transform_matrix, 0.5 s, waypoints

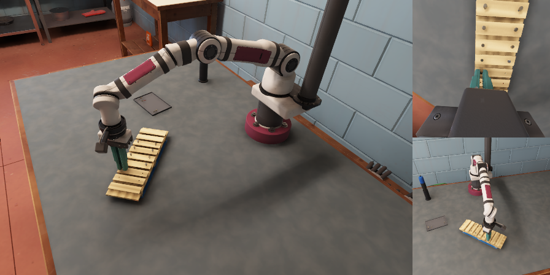R 552 -40 49, -1 -1 -100, -72 69 0, 6. Camera 667 580 685, -42 -63 -66, -85 53 4
matrix: -0.695 -0.719 -0.010 0.552 -0.719 0.695 -0.006 -0.040 0.011 0.003 -1.000 0.049; gripper: 0.006

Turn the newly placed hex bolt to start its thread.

matrix: -0.330 -0.944 0.000 0.552 -0.944 0.330 -0.004 -0.039 0.004 -0.001 -1.000 0.047; gripper: 0.021
